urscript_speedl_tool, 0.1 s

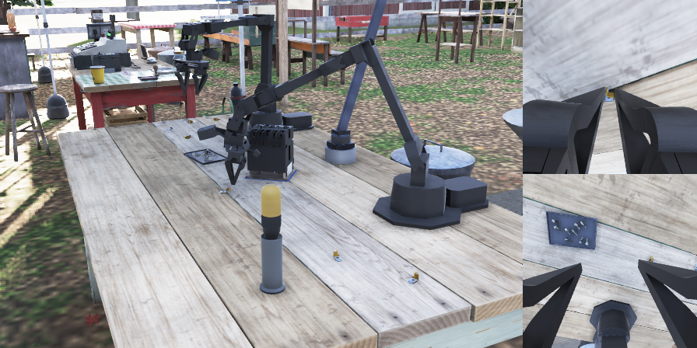R -247 315 1888, -3 100 -2, -69 -1 72, 66. L -89 486 1425, -19 98 1, -8 0 -100, 11. Camera 525, -1 31 95, 100 2 0

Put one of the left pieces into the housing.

speedl(in_tool([0.000, 0.000, 0.000, 0.00, 0.00, 0.00]), a=5) # right
rq_move(0) # right
speedl(in_tool([-0.003, -0.010, 0.028, -0.05, 0.00, -0.30]), a=5) # left
rq_move(211) # left
